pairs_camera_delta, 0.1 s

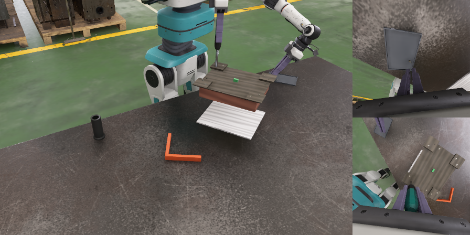R 172 -322 1246, 3 81 58, -10 58 -81, 27. L 502 -226 1584, -50 67 56, -11 58 -80, 8. Base. Camera 802, 0 -81 -59

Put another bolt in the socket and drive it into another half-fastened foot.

R: position x=+0 y=+1 z=+0 rotation rx=+0.0 ry=+8.4 rz=+6.1 grip=-27 | L: position x=+0 y=+0 z=+0 grip=+1 | base forward=+0 left=+0 turn_left=+0.0
